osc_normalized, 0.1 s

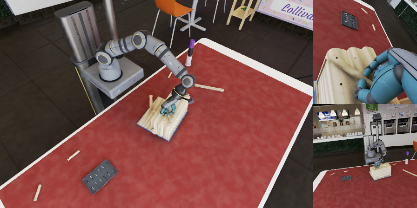R 543 -5 141, 18 -13 -98, -57 -82 0, 0, tips 15 30 89, 15 49 91, 6 38 53. Base. Camera 860 -464 946, -40 46 -79, 74 67 1

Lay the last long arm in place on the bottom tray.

[0.007, -0.002, 0.000, 0.000, 0.000, 0.000, 1.00, 0.000, 0.000, 0.000, 0.000, 0.000, 0.000, 0.000, 0.000, 0.000, 0.000, 0.000, 0.000]
